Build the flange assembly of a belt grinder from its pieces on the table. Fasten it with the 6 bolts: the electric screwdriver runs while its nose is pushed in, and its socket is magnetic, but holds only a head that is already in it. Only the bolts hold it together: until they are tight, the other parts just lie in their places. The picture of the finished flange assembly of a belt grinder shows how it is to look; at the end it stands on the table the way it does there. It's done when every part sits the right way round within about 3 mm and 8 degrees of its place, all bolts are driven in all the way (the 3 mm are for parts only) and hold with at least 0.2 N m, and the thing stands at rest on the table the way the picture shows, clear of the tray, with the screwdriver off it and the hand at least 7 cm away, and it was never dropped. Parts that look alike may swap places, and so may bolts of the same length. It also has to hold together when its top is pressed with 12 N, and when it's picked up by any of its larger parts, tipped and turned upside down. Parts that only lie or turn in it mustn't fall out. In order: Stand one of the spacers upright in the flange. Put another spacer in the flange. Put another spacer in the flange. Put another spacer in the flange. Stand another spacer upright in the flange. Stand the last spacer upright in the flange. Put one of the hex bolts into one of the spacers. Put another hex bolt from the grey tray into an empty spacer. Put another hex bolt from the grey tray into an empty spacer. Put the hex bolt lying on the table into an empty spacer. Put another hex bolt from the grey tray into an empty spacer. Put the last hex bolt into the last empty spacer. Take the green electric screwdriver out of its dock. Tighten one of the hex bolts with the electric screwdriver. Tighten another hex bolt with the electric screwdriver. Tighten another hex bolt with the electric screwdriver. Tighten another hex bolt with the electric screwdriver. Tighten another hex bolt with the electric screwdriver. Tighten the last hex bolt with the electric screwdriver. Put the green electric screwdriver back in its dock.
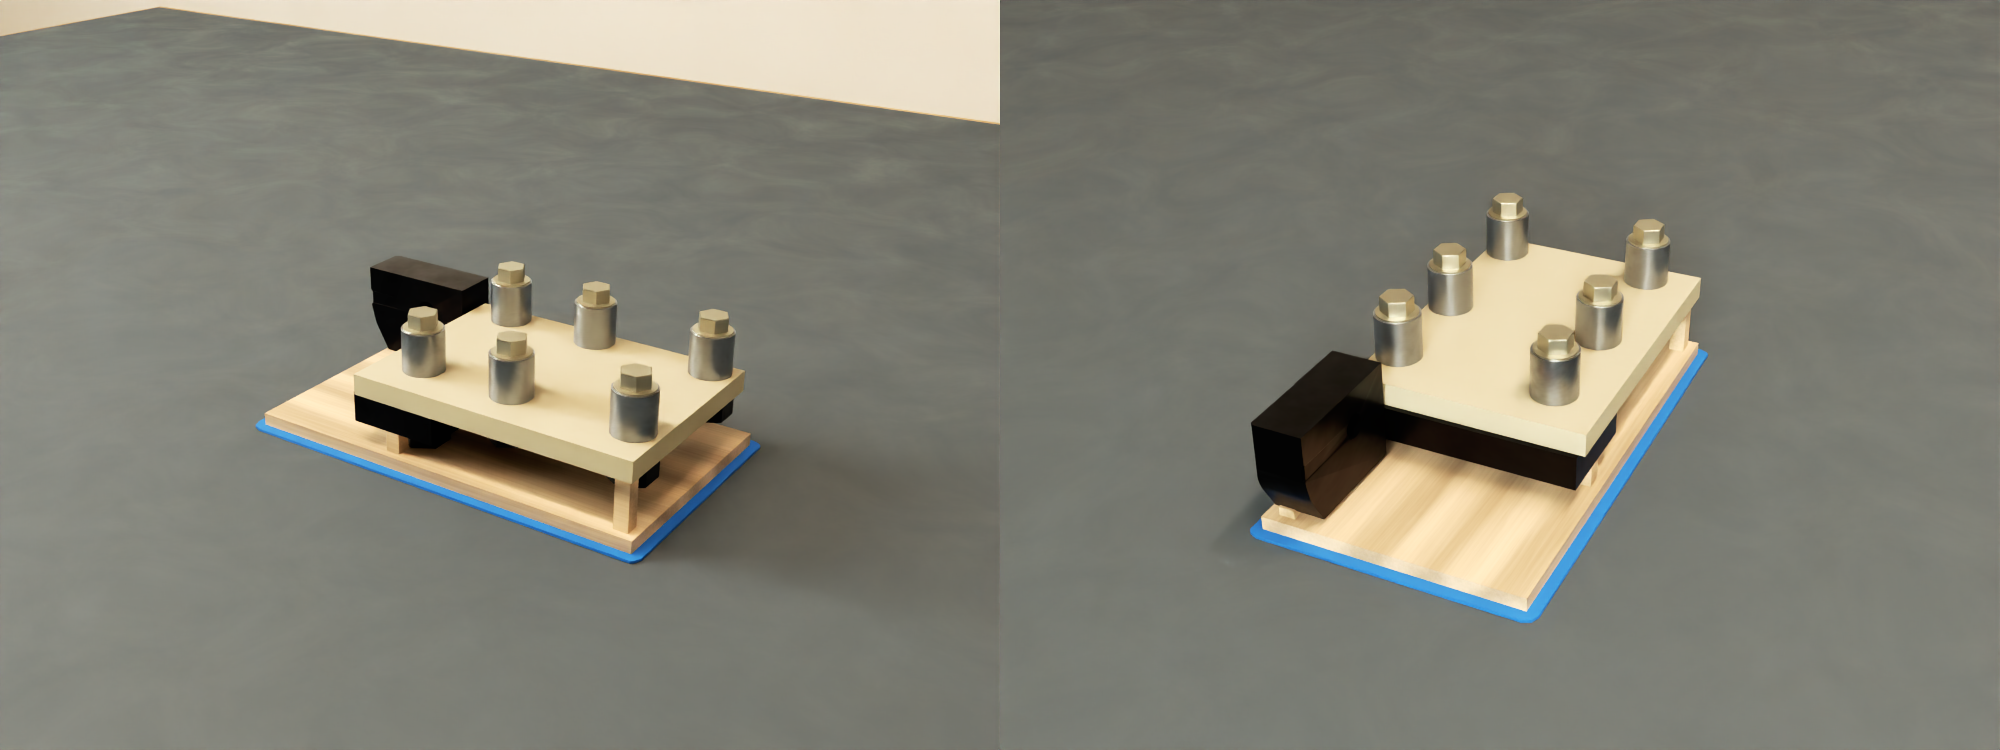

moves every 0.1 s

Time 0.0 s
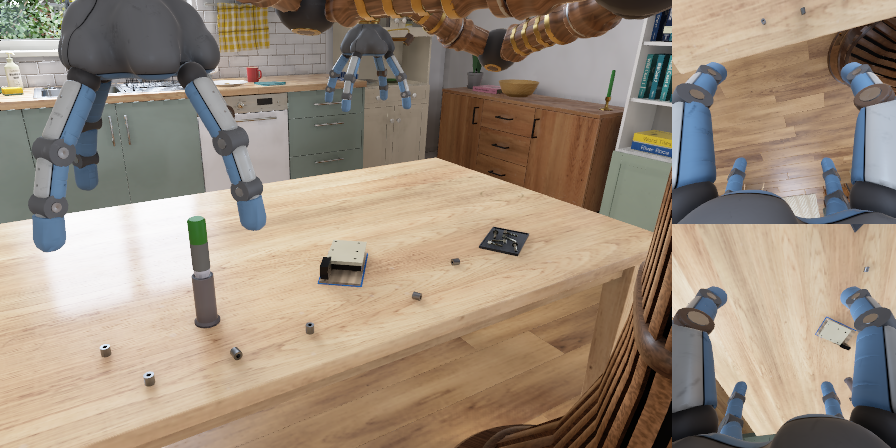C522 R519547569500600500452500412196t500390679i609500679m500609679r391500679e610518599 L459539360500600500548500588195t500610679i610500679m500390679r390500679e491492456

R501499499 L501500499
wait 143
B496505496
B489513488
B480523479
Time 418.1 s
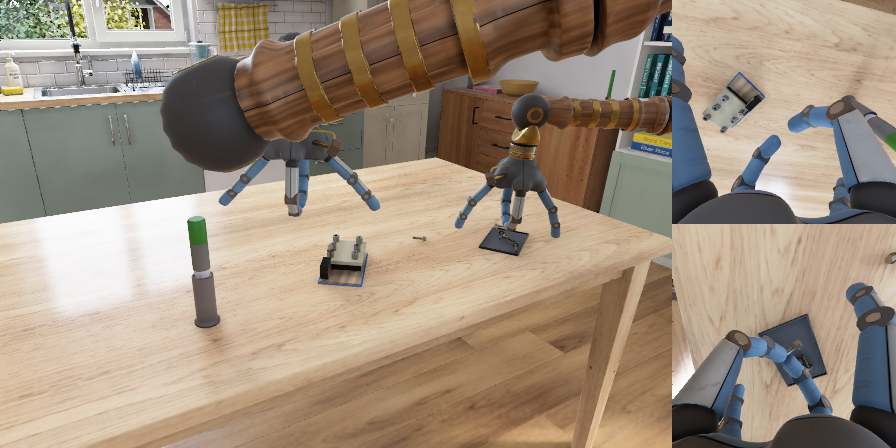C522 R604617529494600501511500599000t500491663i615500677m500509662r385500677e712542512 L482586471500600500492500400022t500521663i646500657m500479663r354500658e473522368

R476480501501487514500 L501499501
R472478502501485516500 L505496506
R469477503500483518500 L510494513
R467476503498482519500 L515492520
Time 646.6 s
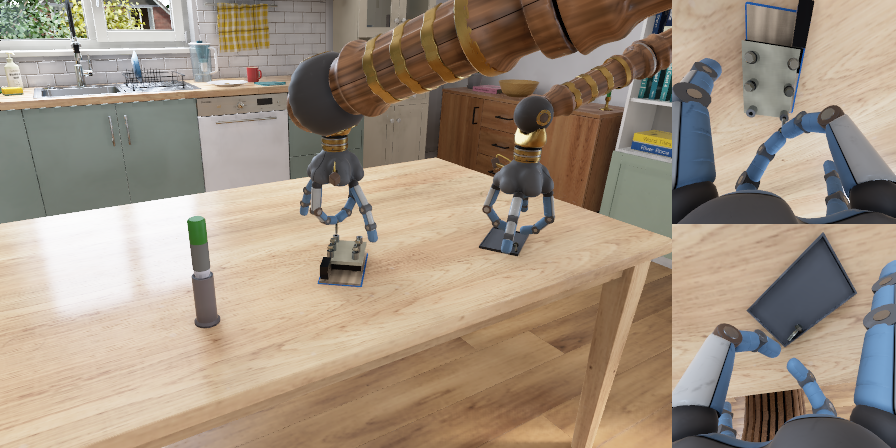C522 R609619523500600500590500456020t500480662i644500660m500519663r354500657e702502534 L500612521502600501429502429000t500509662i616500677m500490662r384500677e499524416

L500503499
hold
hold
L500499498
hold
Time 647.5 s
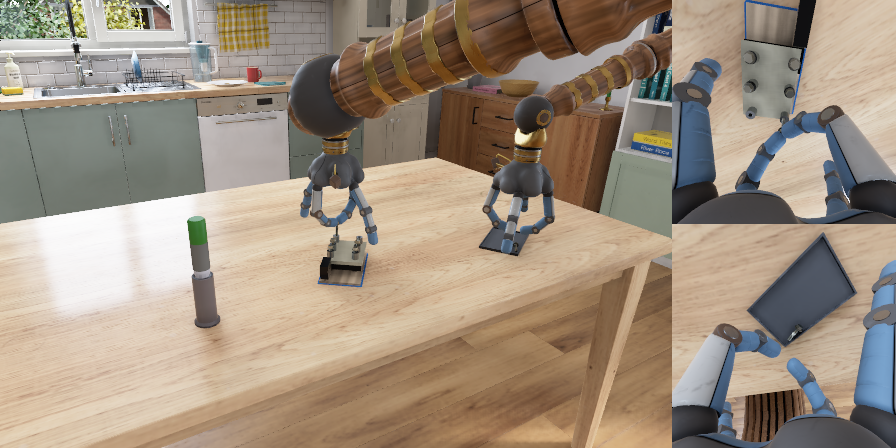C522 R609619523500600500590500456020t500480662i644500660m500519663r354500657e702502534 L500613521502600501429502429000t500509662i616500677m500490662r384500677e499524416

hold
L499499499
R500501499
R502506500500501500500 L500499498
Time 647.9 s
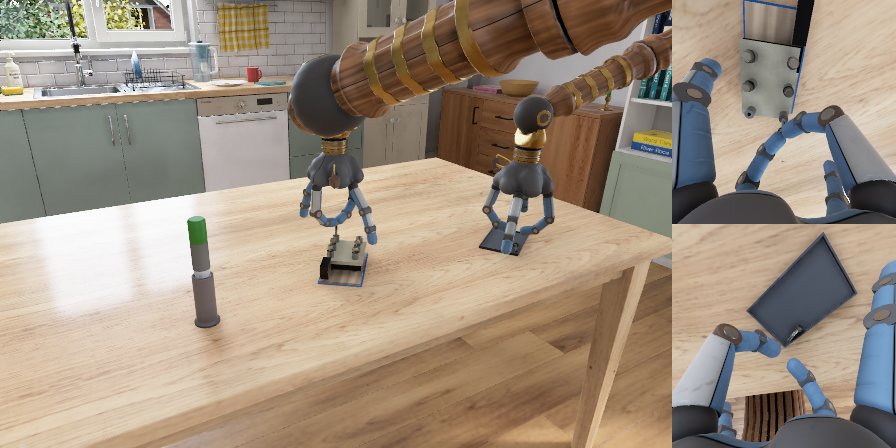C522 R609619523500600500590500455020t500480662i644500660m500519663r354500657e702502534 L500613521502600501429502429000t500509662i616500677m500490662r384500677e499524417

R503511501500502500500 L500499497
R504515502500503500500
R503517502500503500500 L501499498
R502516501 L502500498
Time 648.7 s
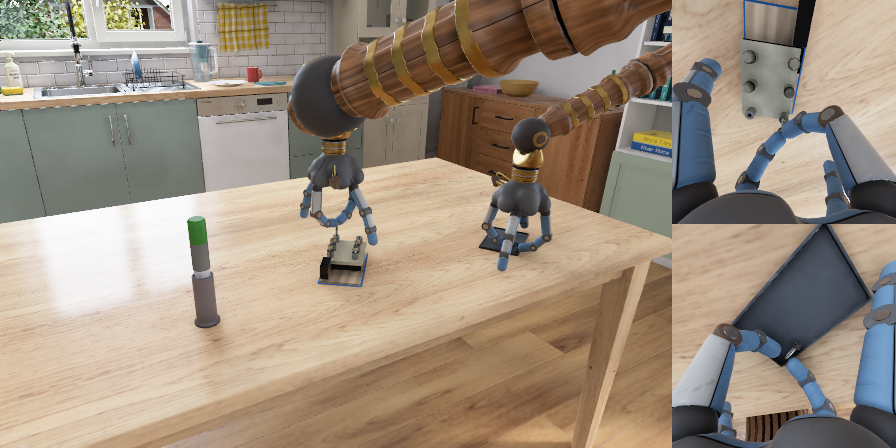C522 R610631525500600500588500452019t500480662i644500660m500519663r354500657e701509533 L500614521502600501429502429000t500509662i616500677m500490662r384500677e499524416

R494502502
R492501503 L500499498
R493501503m500501501 L500500497
R498502501
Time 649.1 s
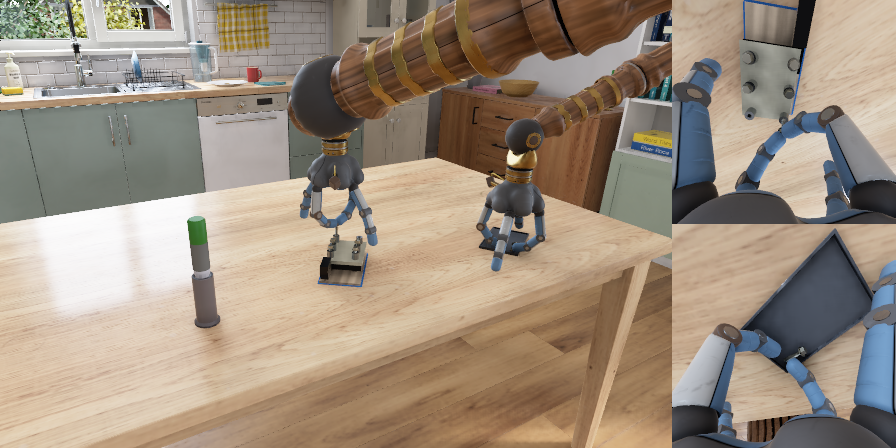C522 R607632527500600499588499452019t500480662i644500660m500519662r354500657e698510533 L500614521502600501429502429000t500509662i616500677m500490662r384500677e499525416

R502502499t500503500i502500498m500497501
R502501498t500504500m500497501 L501499499
Rt500504501m500497502
Rt500504501m500497502
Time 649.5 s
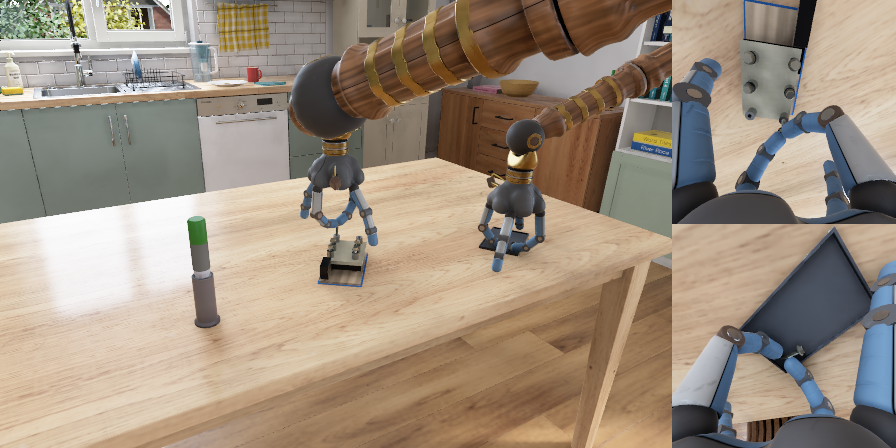C522 R608632526500600500588499452010t500484663i643500661m500514661r354500657e698511533 L500614521502600501429502429000t500509662i616500677m500490662r384500677e499525416

Rt500505500m500497501
Rt500505500m500497501
Rt500505500m500496501 L500499499
Rt500504500m500496501
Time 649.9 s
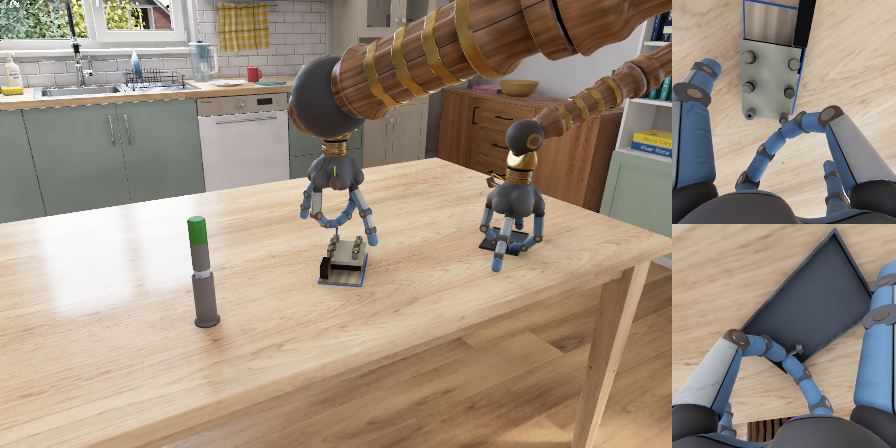C522 R608632526500600500588500452000t500490663i643500661m500510663r354500657e698511533 L500614521502600501429502429000t500509662i616500677m500490662r384500677e499525416

Rt500500499m500500499
Rt500501498i501500499m500497497r503500503
Rt500502497i498500502m500496496r505500504
Rt500503498i496500503r507500506
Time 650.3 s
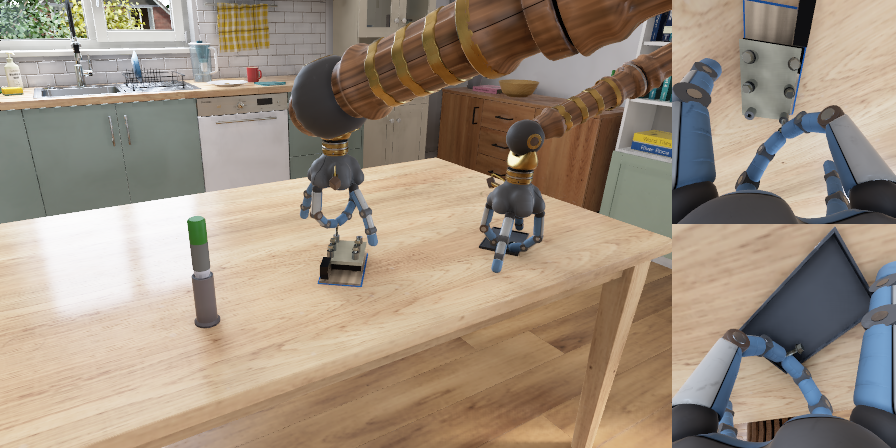C522 R608632526500600500588500452000t500490662i641500662m500509661r358500660e698511533 L500614521502600501429502429000t500509662i616500677m500490662r384500677e499525416

Ri496500503r508500506 L500499498
Ri496500503r507500505 L500501498
Ri494500504r507500505 L500502499
Ri494500504r506500504 L500503499
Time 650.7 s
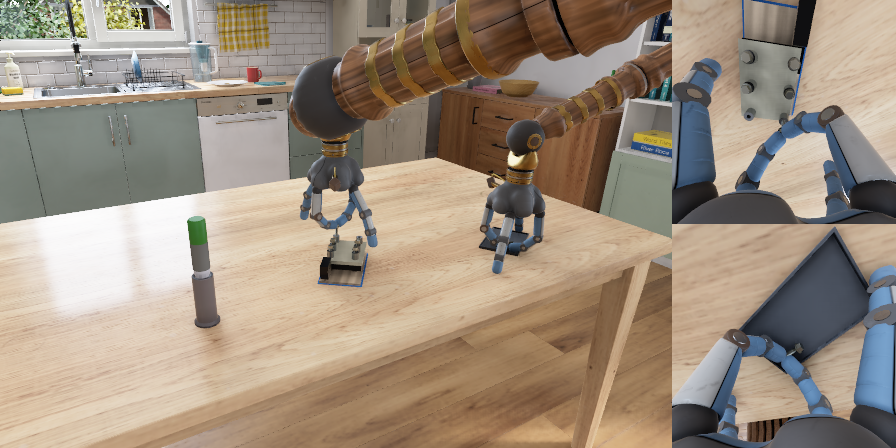C522 R608632526500600500588500452000t500490662i636500666m500509661r365500666e698511533 L500615521502600501429502429000t500509662i616500677m500490662r384500677e500525417

Rr505500504 L500503498
R500499499i494500504r505500504 L501503498
Ri493500504r506500504 L501503498e504498504
R500498498t500503498i493500505r508500505 L500503498
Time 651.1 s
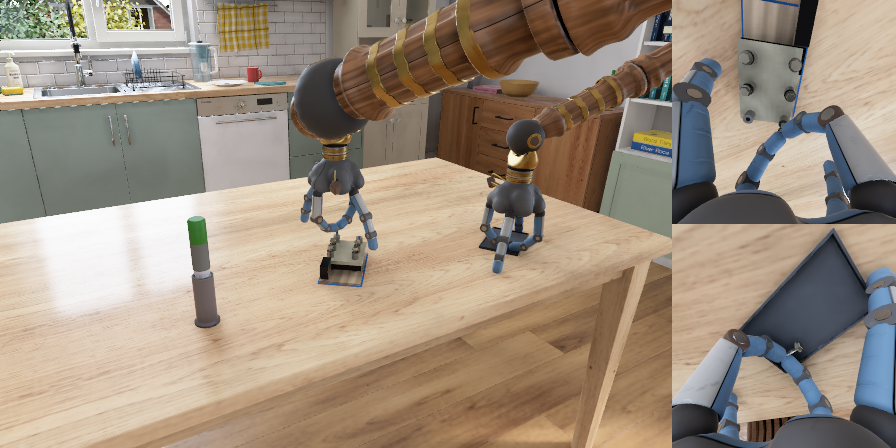C522 R608632527500600500588500452000t500490662i634500667m500509661r367500668e699510533 L500617521502600501429502429000t500509662i616500677m500490662r384500677e500525417

R500497498i492500505m500495497r508500505 L499502499
R500495498t500503498i492500505r508500505
R500493498t500503498i492500505r508500505
R499489498i492500505r509500505
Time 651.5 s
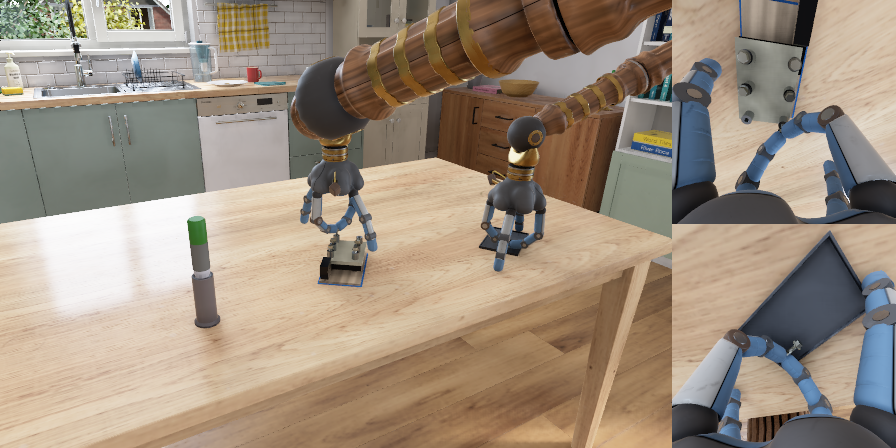C522 R608630526500600500588500452000t500491662i630500670m500509662r376500673e699509533 L500618521502600501429502429000t500509662i616500677m500490662r384500677e501525417

R499486498i492500505r507500504
R500484499i491500505
R500484499m500494496r504500502
R500485499i495500502
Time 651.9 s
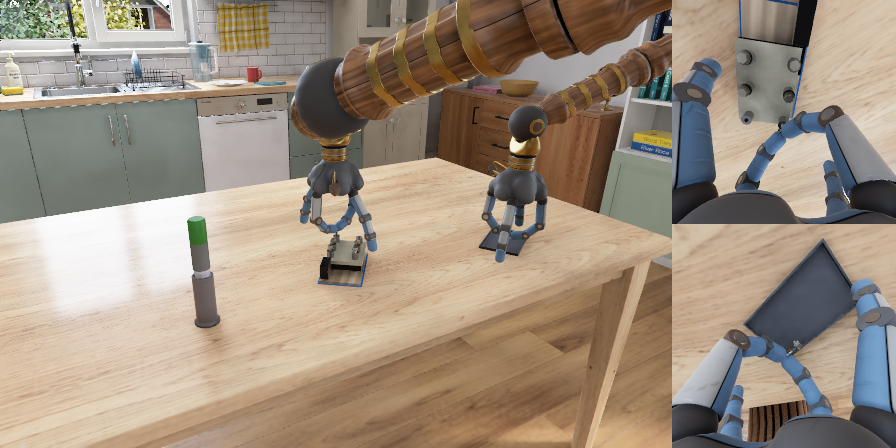C522 R608623526500600500588500452000t500491662i620500675m500509662r382500676e700505534 L500618521502600501429502429000t500509662i616500677m500490662r384500677e501525417

R500487499i496500502
R500491499t500504498i497500501
R500495499i497500501r501500500
Lt500497499
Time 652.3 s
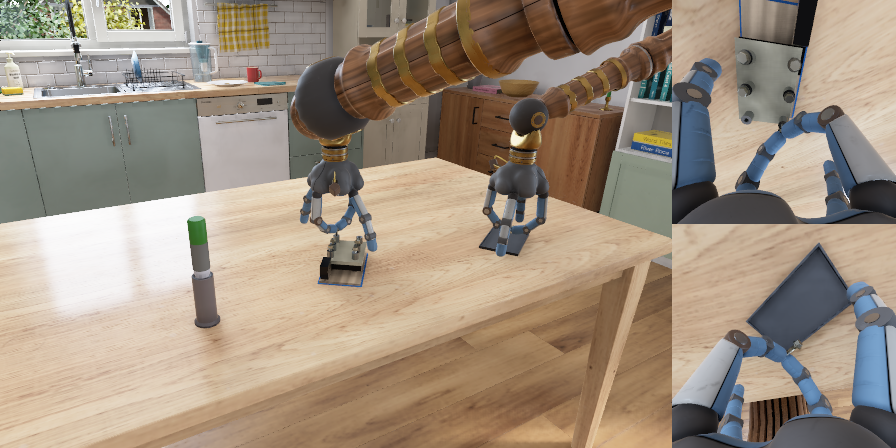C522 R608620526500600500588500452000t500491662i616500677m500509662r384500677e701503534 L500618521502600501429502429000t500509662i616500677m500490662r384500677e501525417

Rm500494495r501500500
R500499498
Lt500497498
hold
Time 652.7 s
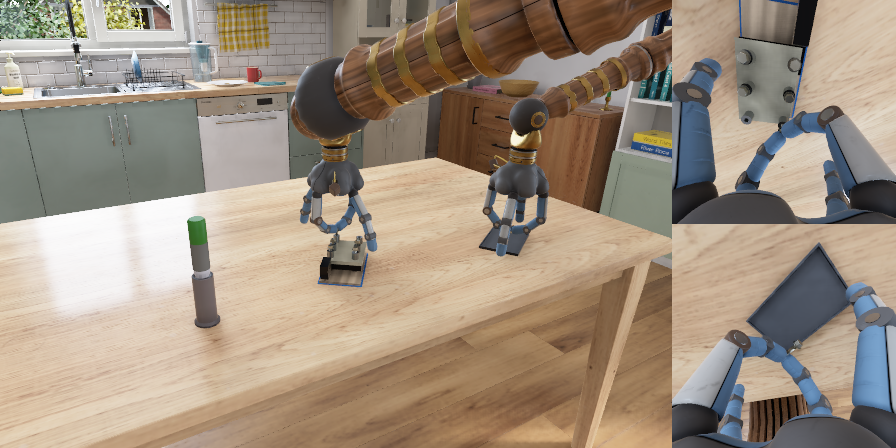C522 R608620526500600500588500452000t500491662i615500677m500509662r384500677e701503534 L500618521502600501429502429000t500509662i616500677m500490662r384500677e501525417

hold
hold
L500500498
L500502498
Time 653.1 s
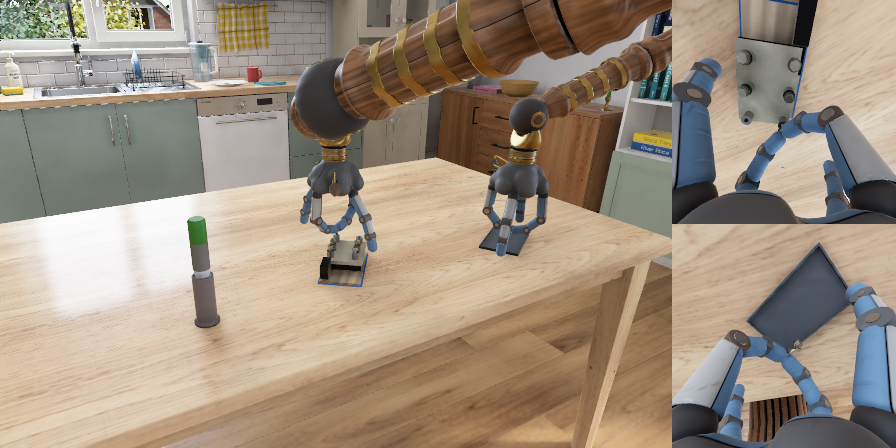C522 R608620526500600500588500452000t500491662i615500677m500509662r384500677e701503534 L500618521502600501429502429000t500509662i616500677m500490662r384500677e501525417

L500503498
L500502498m499506495
L500501498t500499499m500503498
Lt500501500m500499500
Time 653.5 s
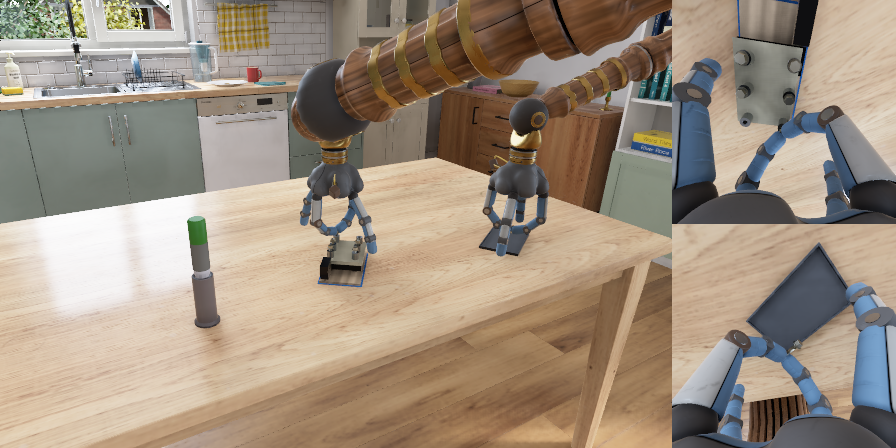C522 R608620526500600500588500452000t500491662i615500677m500509662r384500677e701503534 L500619521502600501429502429000t500509662i616500677m500490662r384500677e501526417

hold
Lt500502500m500498500
Lt500503500m500497500
Lt500506500i502500499m500494500r498500499
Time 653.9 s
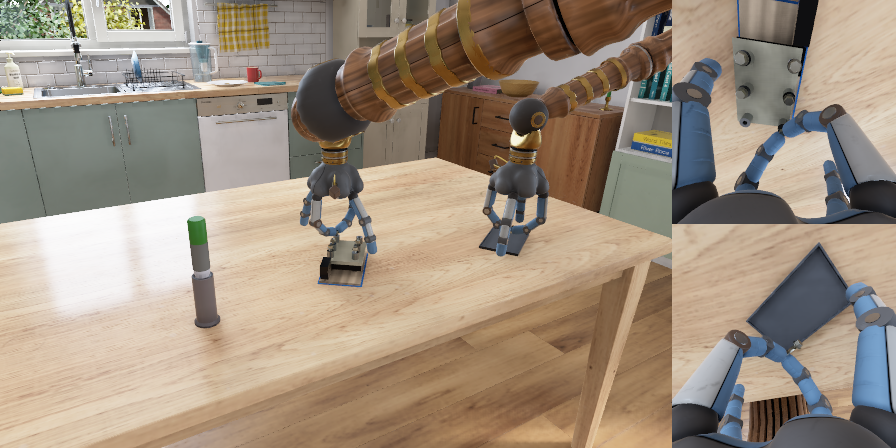C522 R608620526500600500588500452000t500491662i615500677m500509662r384500677e701503534 L500619521502600501429502429005t500512662i616500677m500487662r384500677e501526417

Lt500509501i514500492m500490501r485500492
Li521500489m500493501r479500489
Rm500493495 Li518500490r482500490
Lt500502500i514500490r485500489
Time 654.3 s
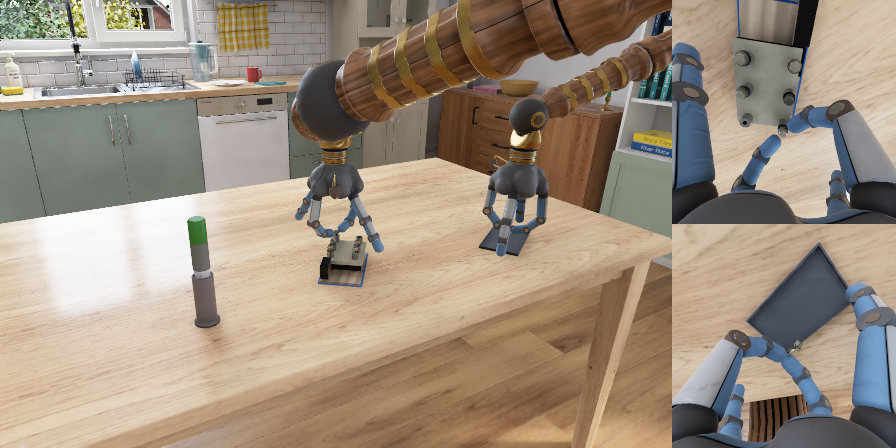C522 R608620526500600500588500452000t500491662i615500677m500509662r384500677e701503534 L500619521502600501429502429021t500520663i637500666m500480663r363500666e501526417

Li508500494r493500494
Li506500495r495500495
Li506500495r495500496
Li505500496
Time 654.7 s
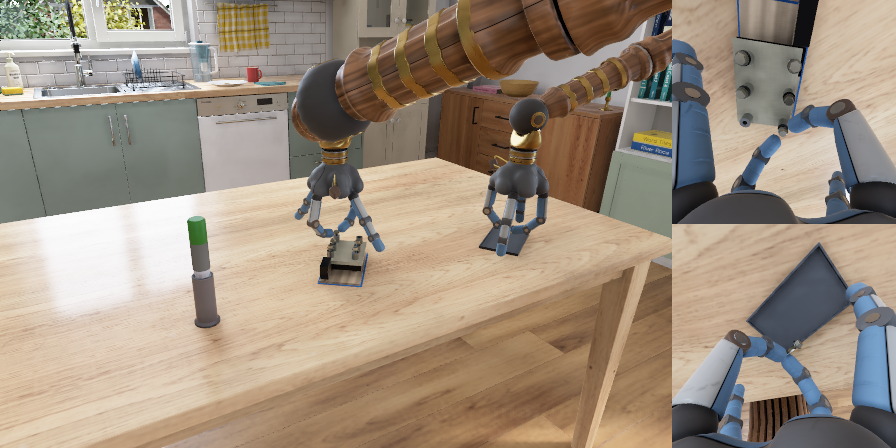C522 R608620526500600500588500452000t500491662i615500677m500509662r384500677e701503534 L500619521502600501429502429021t500521663i639500664m500480663r363500665e501526417

Lr495500496
Li505500496r495500496
Li505500496r495500496
Lr495500496
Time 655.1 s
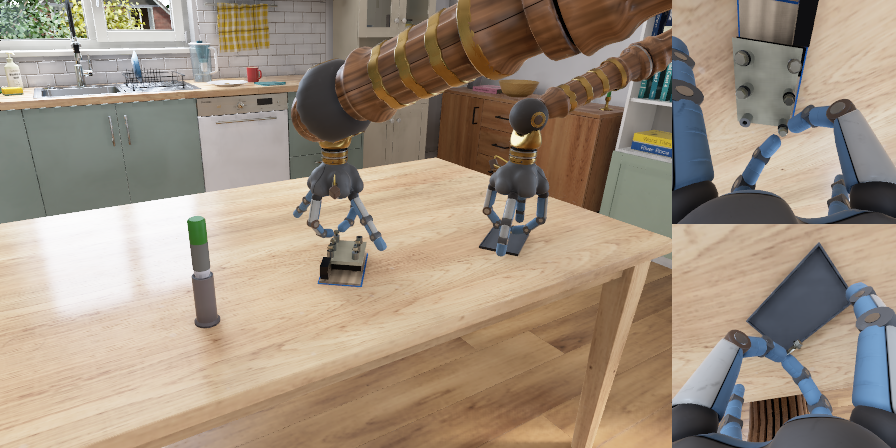C522 R608620526500600500588500452000t500491662i615500677m500509662r384500677e701503534 L500619521502600501429502429021t500521663i643500660m500480663r358500661e501526417

Lr496500496
Rt500503498 Li502500498
Rm500493494
Li503500497
hold
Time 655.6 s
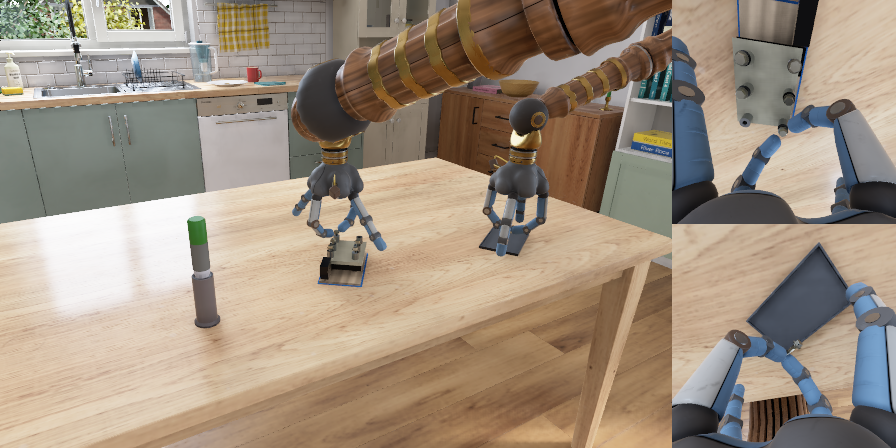C522 R608620526500600500588500452000t500491662i615500677m500509662r384500677e701503534 L500619521502600501429502429021t500521663i644500660m500480663r354500657e501526417

hold
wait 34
R499498499501502500500
R497496500502507499500
R495494501503514498500
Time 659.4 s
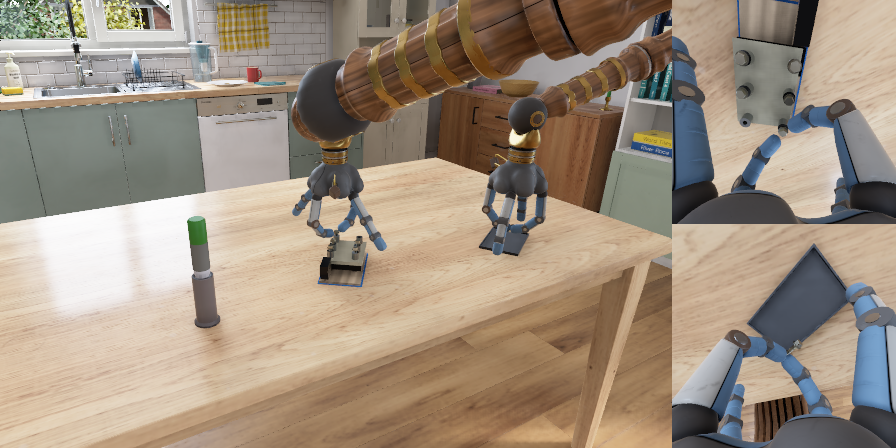C522 R607619527501600501584500445000t500491662i615500677m500509662r384500677e700503534 L500619521502600501429502429021t500521663i644500660m500480663r354500657e501526417

R491491502504521496500
R488489503505528495500
R485488503506533493500 L500499498
R484487504506536491500
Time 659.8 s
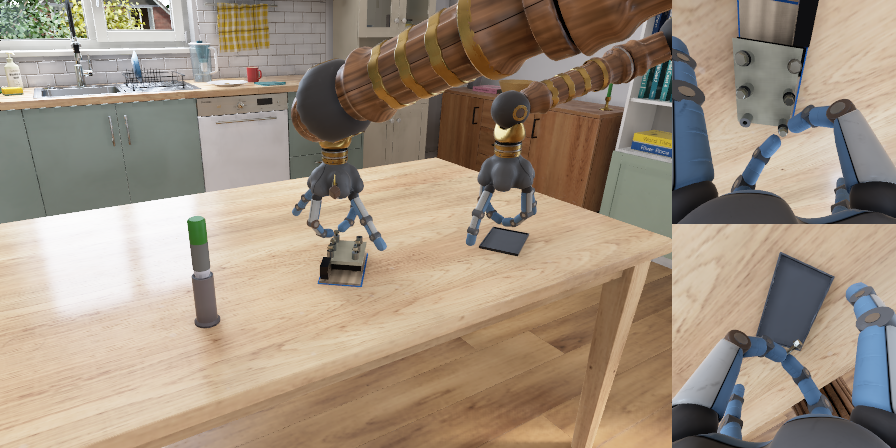C522 R602615528511599506552499415000t500491662i615500677m500509662r384500677e692507536 L500619521502600501429502429021t500521663i644500660m500480663r354500657e501526417

R483486506505537490500
R484486506503537490500
R485486506502537490500
R485487506501536490500e464507504
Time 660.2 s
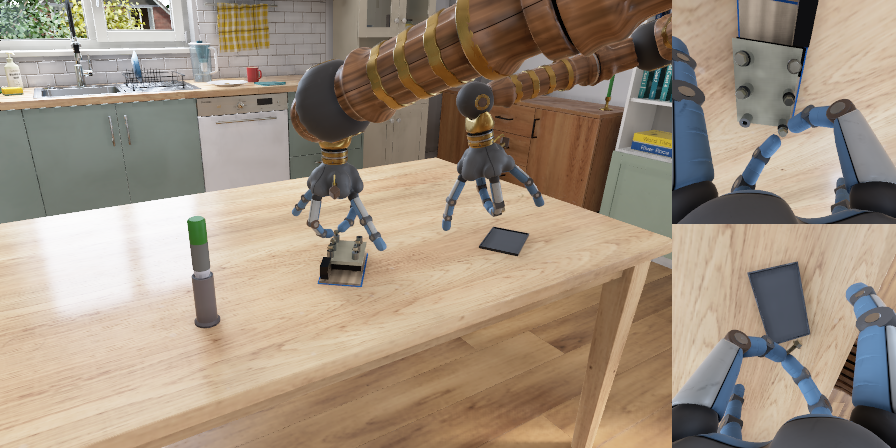C522 R596609531528596499497499400000t500491662i615500677m500509662r384500677e678512538 L500619521502600501429502429021t500521663i644500660m500480663r354500657e501526417

R485487506499536490500
R485486507497537490500 L500496498
R485486507496537490500e473507499 L500490499
R485487508495537491500 L501483498500499500500
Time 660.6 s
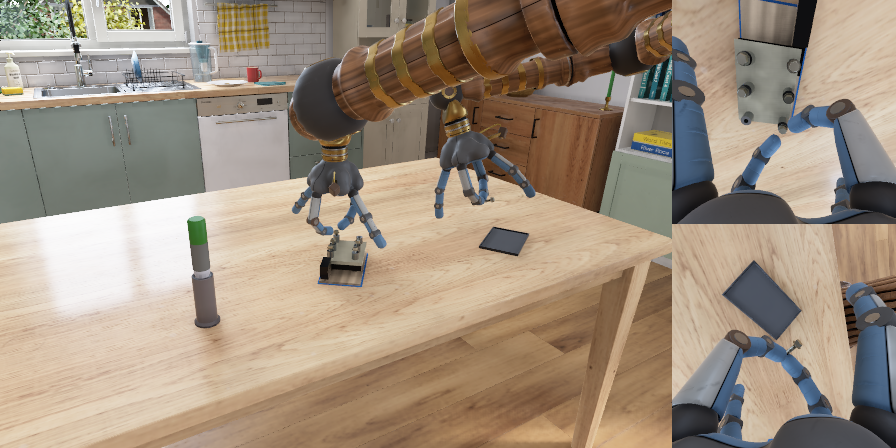C522 R589603534535590476444500417000t500491662i615500677m500509662r384500677e667515538 L500616521502600501430502429021t500521663i644500660m500480663r354500657e500525417

R485487508494536492500 L503477497500497500500
R486487507493536493500e488509498 L505472497500494500500
R486487507492536495500 L507466497500489500500
R485486507490536496500e496510497 L510462497499485500500e495485503
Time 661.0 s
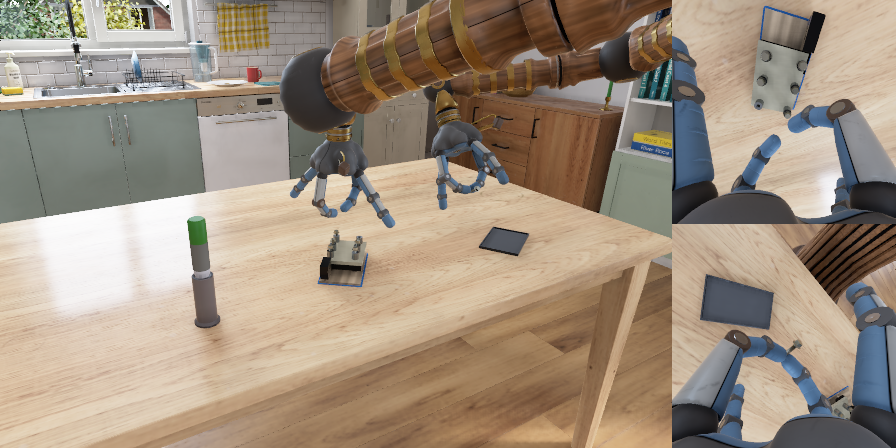C522 R582598537523583449409500459000t500491662i615500677m500509662r384500677e663518537 L502604520501600502439502421021t500521663i644500660m500480663r354500657e496522414

R482486505487535496500 L512460496499482500500
R479486505485532497500 L512459496499481500500
R476488504484530499500e491516494 L513460495499481499500
R473490503482528501500 L514459496499482499500
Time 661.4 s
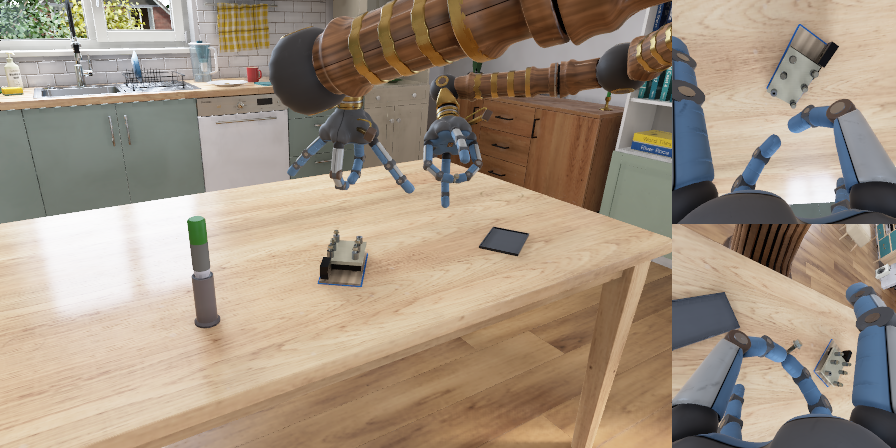C522 R571591539495568426400501507000t500491662i615500677m500509662r384500677e662524535 L508586519500600502464502407021t500521663i644500660m500480663r354500657e493516413

R471491502481525504500 L514458496499482499500e500483508
R469492501480522506500 L515461498498482500500
R467492499479521507500m501492493 L517467503499485500500
R466492498480521509500 L522477510499489500500
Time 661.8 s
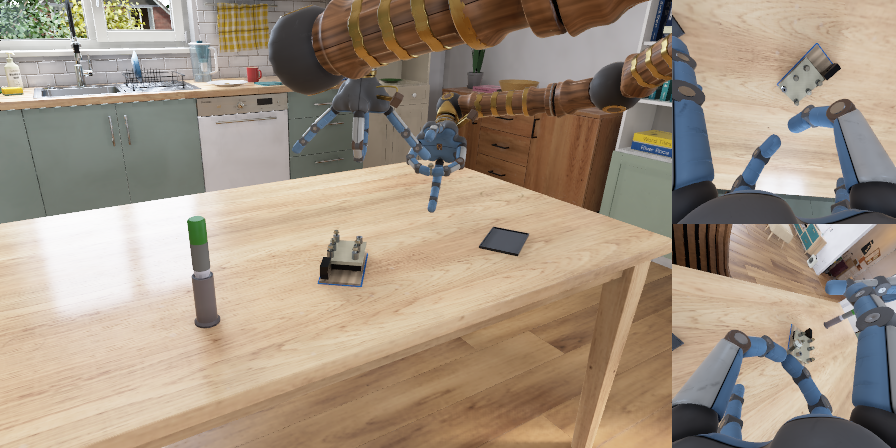C522 R556587540465541416408501539000t500491662i615500677m500509662r384500677e657534531 L515571520500600501488501401021t500521663i644500660m500480663r354500657e493510416

R465492498481520511500e492529485 L523487517499494500500
R466492498482520512500 L525494521e523491527
R467493498483520513500 L524498522
R468493495486518513500 L521498520501500500500
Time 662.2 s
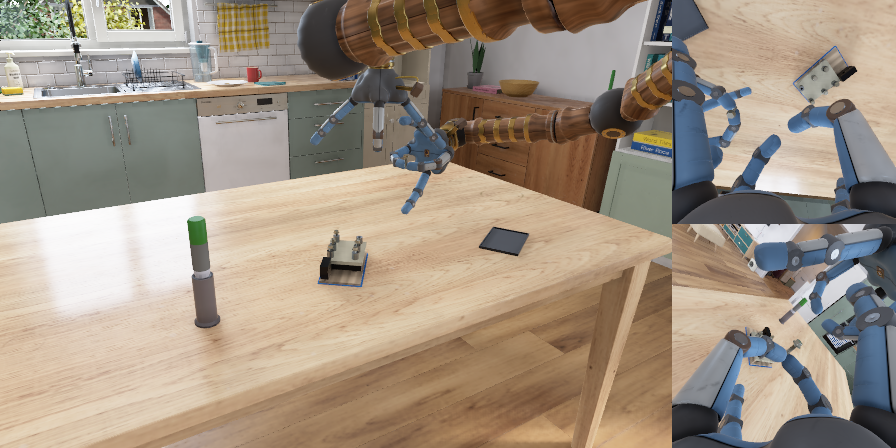C522 R541583540437510423423501564000t500491662i615500677m500509662r384500677e656547523 L525569529500600499492499400021t500521663i644500660m500480663r354500657e501506426

R470496487490512509500 L516499514
R475496482495507506500 L510498507
R481498483e496509493 L504498502
R489499487
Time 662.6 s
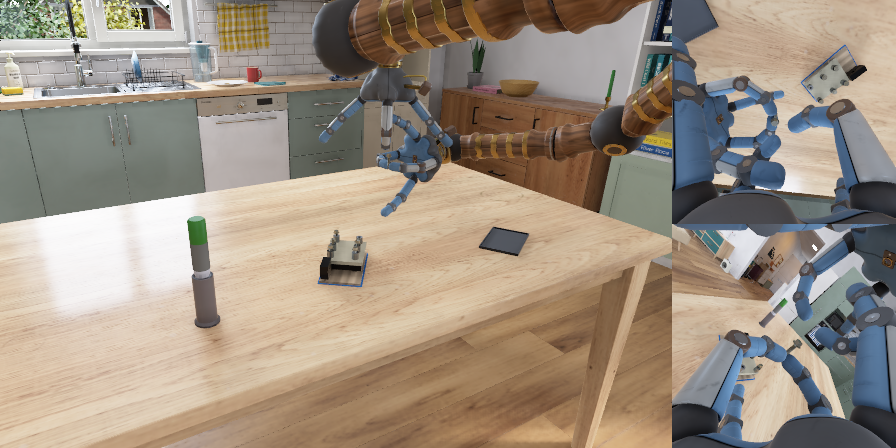C522 R530582535430500429429500570000t500491662i615500677m500509662r384500677e655555517 L529569533500600500492500400021t500521663i644500660m500480663r354500657e506506431

R496499493
R499499497
R500499498
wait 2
Rm500492493
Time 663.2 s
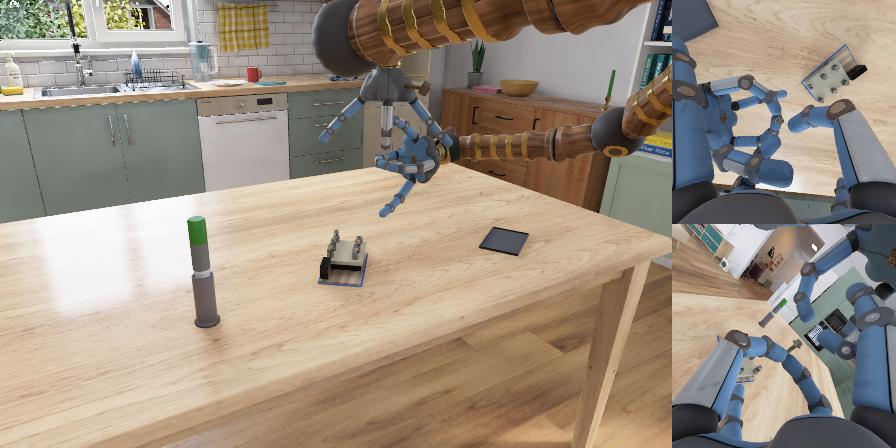C522 R530582534430500429429500570000t500491662i615500677m500509662r384500677e656556516 L529569533500600500492500400021t500521663i644500660m500480663r354500657e506506430

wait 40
Rt500502499
hold
hold
hold
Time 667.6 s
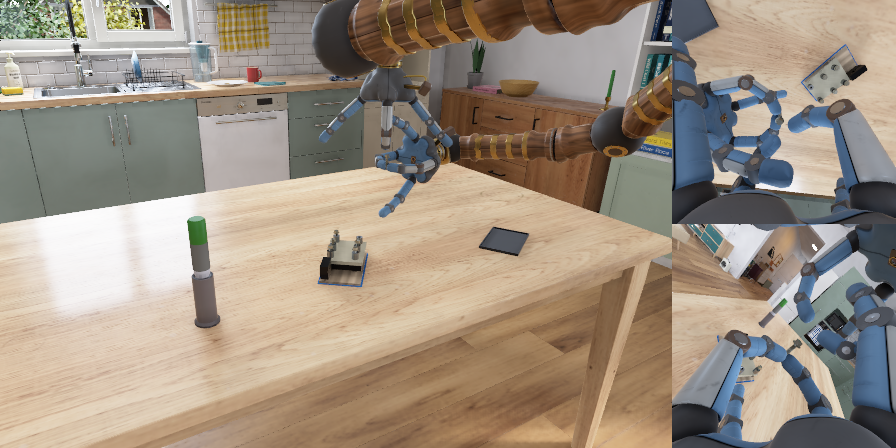C522 R530582534430500429429500570000t500491663i615500677m500509662r384500677e656556516 L529569533500600500492500400021t500521663i644500660m500480663r354500657e506506430

hold
Rt500503498
Rt500505496m500497498
hold
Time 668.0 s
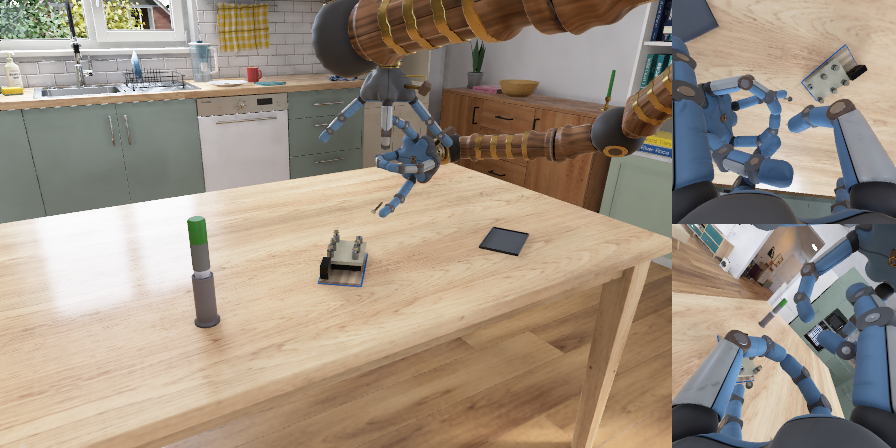C522 R530582534430500429429500570000t500491663i615500677m500506659r384500677e656556516 L529569533500600500492500400021t500521663i644500660m500480663r354500657e506506430

hold
Rt500504497
hold
hold
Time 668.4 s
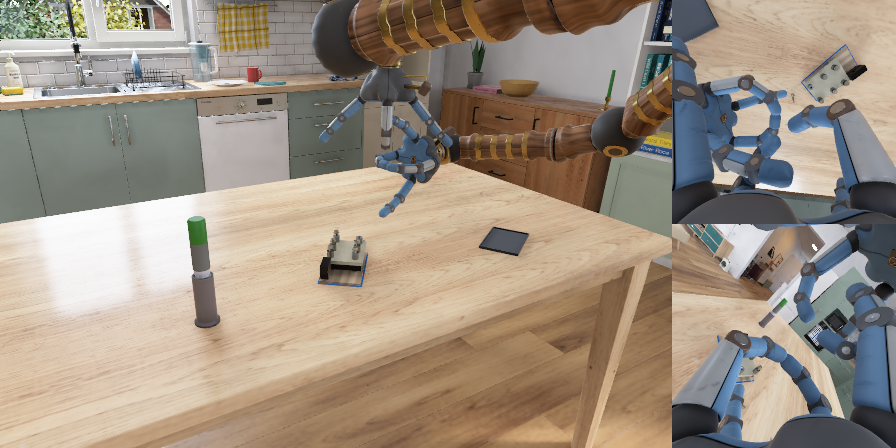C522 R530582534430500429429500570000t500492662i615500677m500506660r384500677e656556516 L529569533500600500492500400021t500521663i644500660m500480663r354500657e506506430

hold
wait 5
L501501498
L502505500
L500498498
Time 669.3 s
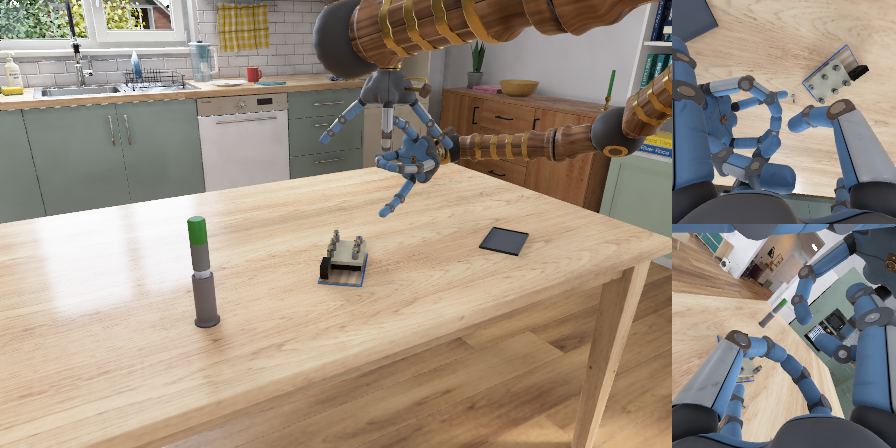C522 R530582534430500429429500570000t500492662i615500677m500506660r384500677e656556516 L529570533500600500492500400021t500521663i644500660m500480663r354500657e506506431

hold
hold
hold
hold
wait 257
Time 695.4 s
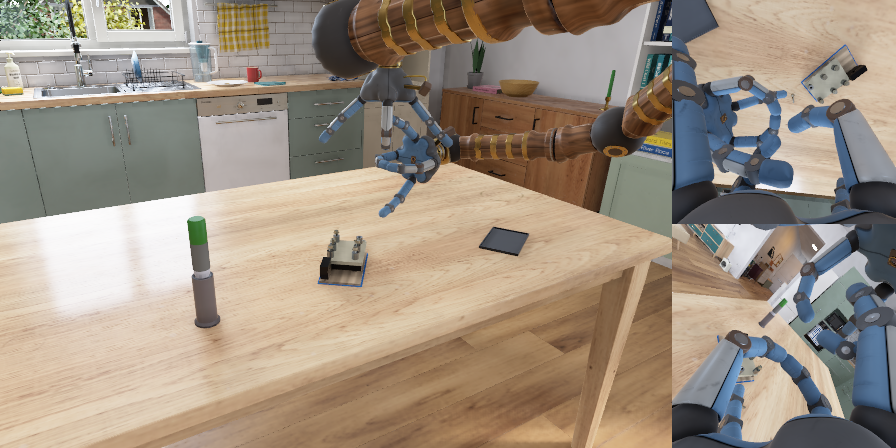C522 R530582534430500429429500570000t500492662i615500677m500506660r384500677e656556516 L529569533500600500492500400021t500521663i644500660m500480663r354500657e506506430

R503499500t500503497i502500499m500497498r498500499 L498499496
R508499505t500499499i513500493m500502501r487500493 L494500491
R512498511t500494500i526500485m500507502r479500488 L489503483
R516498515501500499500t500493501i522500486m500510503r480500488 L483506475
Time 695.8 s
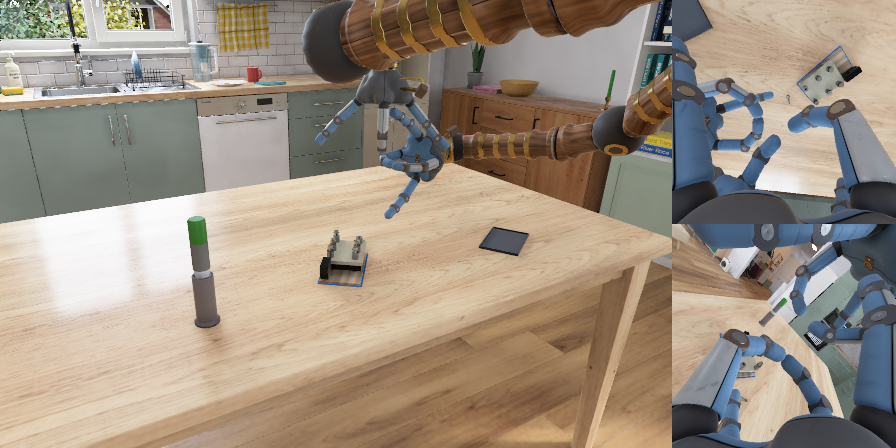C522 R534581538430500429429500570002t500488662i633500668m500510661r370500669e656555517 L525570528500600500492500400021t500521663i644500660m500480663r354500657e503508427

R515501516504497496500i516500489r484500489 L477508468e477510475
R509503514509494491500i510500492r488500490 L472509463
R502505511515490487500t500499500r491500493 L469509461
R497508510521487483500e468452528 L469510460e476511465
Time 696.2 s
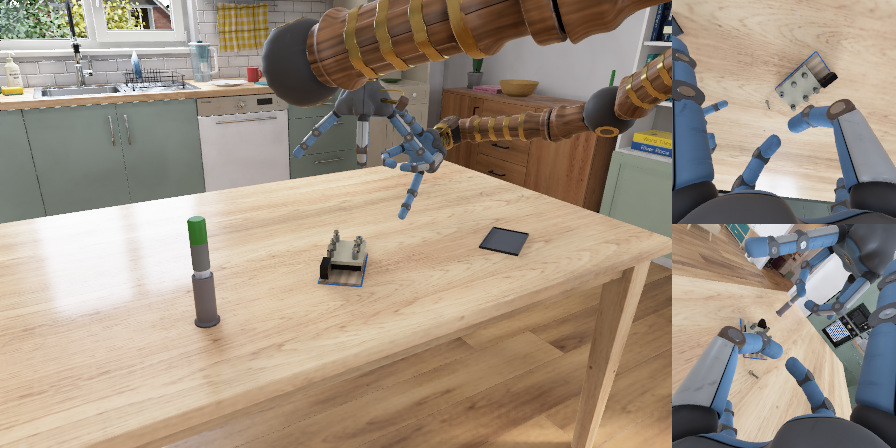C522 R537585544439522424422500562013t500484663i646500658m500516663r355500658e653546524 L513574513500600501492501400021t500521663i644500660m500480663r354500657e491513412

R493509509526485481500 L470510460
R492509507528483482500 L470509460
R490511505528482484500 L471510459e483510464
R487513502528481487500 L470511459
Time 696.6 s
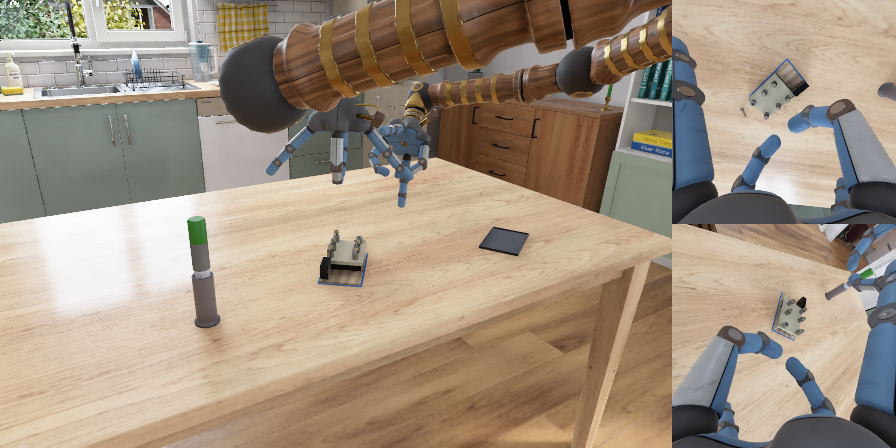C522 R534592548469564430408499540013t500484663i646500657m500517663r354500657e638526532 L500579495500600501492501400021t500521663i644500660m500480663r354500657e481518394

R485515499528479490500 L469512459
R483518495526478492500e453475494 L469512459e487509463
R481519492524477495500 L471510462
R480519490521476497500 L475508466
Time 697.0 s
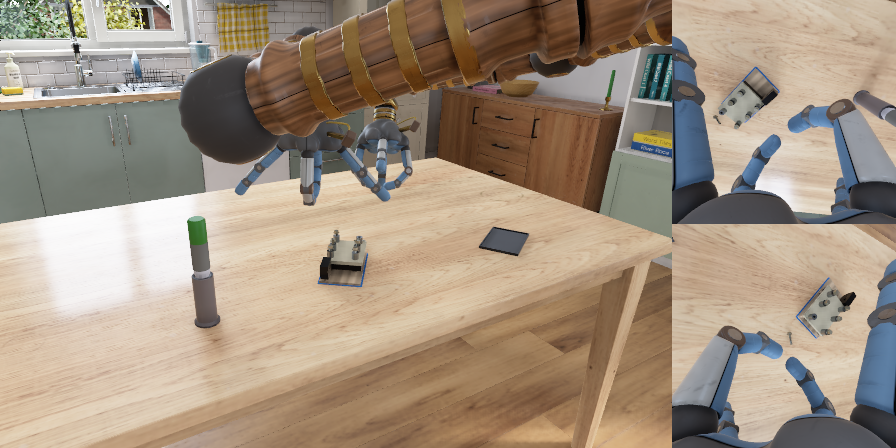C522 R527601547496588452400499507013t500484663i646500657m500517663r354500658e621515531 L487584479500600501492501400021t500521663i644500660m500480663r354500657e475522376

R479520488520476499500 L481506473
R479521487519476501500 L487503481
R480521486518475503500e478496490 L493501489
R481521486517475505500 L498500496e499496501
